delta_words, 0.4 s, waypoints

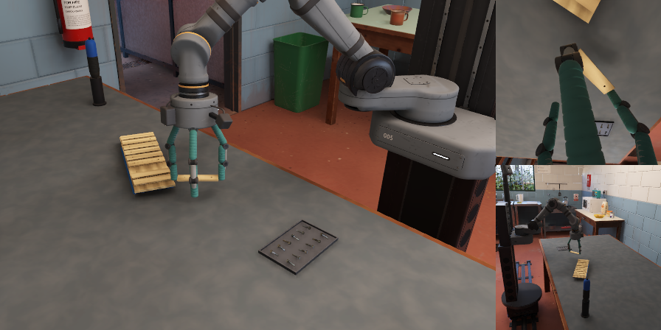R -108 541 880, 0 99 -15, -2 15 99, 110. Base. Camera 612, 1 49 87, 100 -1 0

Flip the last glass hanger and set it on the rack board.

R left 94 up 42 away 78 ccw 19 close 3 B500498500
